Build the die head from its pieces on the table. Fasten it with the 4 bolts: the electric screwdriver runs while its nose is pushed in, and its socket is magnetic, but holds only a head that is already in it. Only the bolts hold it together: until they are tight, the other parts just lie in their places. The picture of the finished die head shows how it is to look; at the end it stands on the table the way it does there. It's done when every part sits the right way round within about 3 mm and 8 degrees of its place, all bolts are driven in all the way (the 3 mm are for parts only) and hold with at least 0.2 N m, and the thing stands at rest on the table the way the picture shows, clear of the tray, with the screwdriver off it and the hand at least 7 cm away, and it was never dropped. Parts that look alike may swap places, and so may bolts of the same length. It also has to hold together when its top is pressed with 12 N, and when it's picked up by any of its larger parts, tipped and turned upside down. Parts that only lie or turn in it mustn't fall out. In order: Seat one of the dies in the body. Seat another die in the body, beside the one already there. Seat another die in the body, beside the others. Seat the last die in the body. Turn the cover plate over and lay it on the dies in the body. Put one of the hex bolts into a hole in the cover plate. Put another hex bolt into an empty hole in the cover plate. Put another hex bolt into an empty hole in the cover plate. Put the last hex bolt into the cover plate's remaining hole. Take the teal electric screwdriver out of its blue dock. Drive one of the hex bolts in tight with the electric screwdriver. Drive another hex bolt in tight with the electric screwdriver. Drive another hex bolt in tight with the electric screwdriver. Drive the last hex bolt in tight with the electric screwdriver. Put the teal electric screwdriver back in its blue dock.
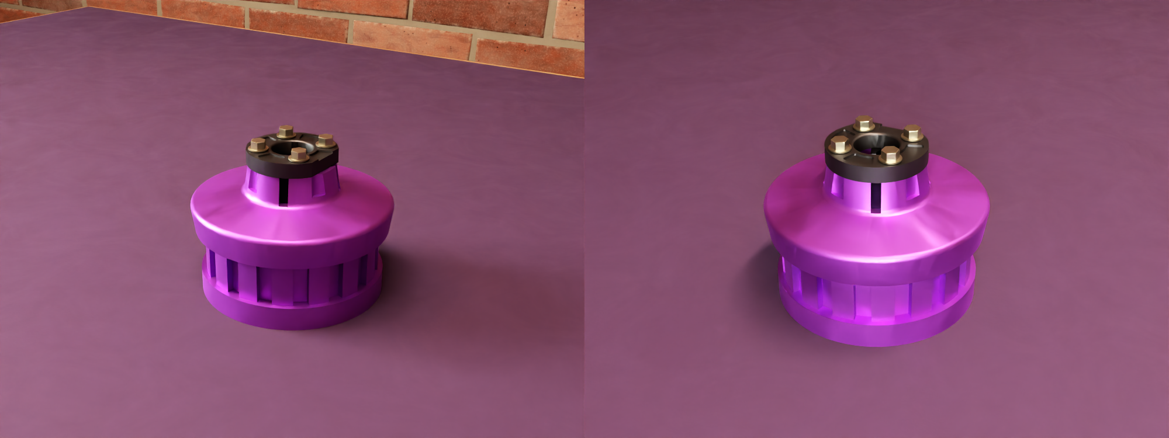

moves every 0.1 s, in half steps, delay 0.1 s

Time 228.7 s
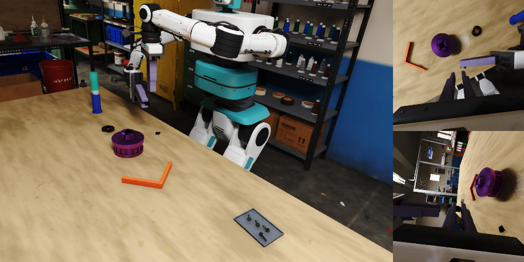C527 R458607509538511408496599510016e433584644 L464593508500600500461500592020e525539469

R503488492487500494500
R503494497
hold
hold
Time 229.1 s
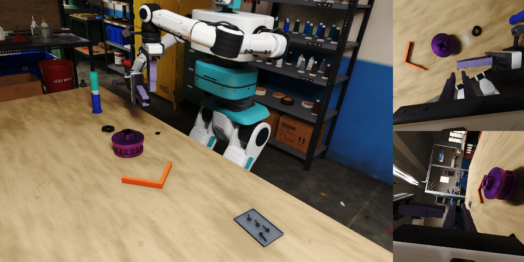C527 R459604506538500407500600500016e438591643 L464593508500600500461500592020e525539469

hold
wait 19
L500504500500500500503
L502518499
L506532498500500500496
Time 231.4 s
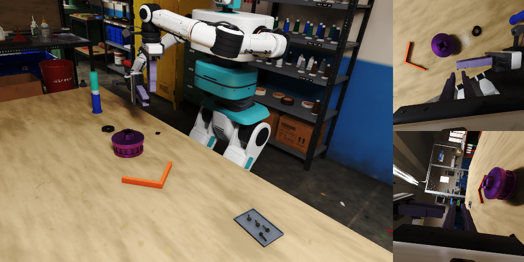C527 R459604506538500407500600500016e438591643 L464594508500600500461500592022e526540468

L506532498
L504528499499500503491
L502524499
L502520499500500500500
